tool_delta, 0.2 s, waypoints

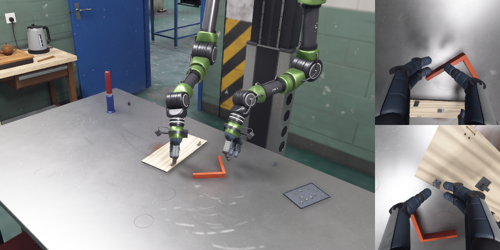R -41 787 1226, -6 100 6, -5 -6 100, 23, tips 0 -21 145, 12 20 147, -12 19 146. L 191 770 1224, -1 100 0, -59 0 -81, 24, tips 0 21 145, 12 -20 147, -12 -20 147. Base. Camera 836, 1 46 89, 100 -2 0

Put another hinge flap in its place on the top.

R499499496499501501498t500501500i500498500m500499500 L500500500t500500500i500500500m500500500
